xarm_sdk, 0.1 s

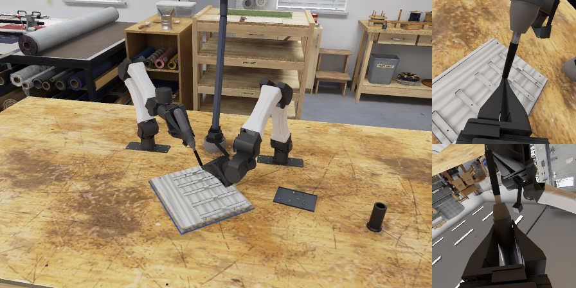R 318 -43 219, 76 64 9, -64 73 24, 31. L 337 18 111, -27 -74 -62, -94 35 0, 2. Camera 1373 222 798, -86 -14 -49, -17 99 2
right.set_servo_cartesian([317.6, -42.6, 219.3, 68.9, 75.0, 109.4])
right.set_gripper_position(353)
left.set_servo_cartesian([337.1, 17.7, 110.7, 179.6, -51.9, -109.9])
left.set_gripper_position(25)

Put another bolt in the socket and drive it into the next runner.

right.set_servo_cartesian([317.6, -42.8, 219.2, 56.9, 77.0, 105.3])
right.set_gripper_position(301)
left.set_servo_cartesian([337.2, 17.9, 110.6, 179.7, -51.8, -110.0])
left.set_gripper_position(23)
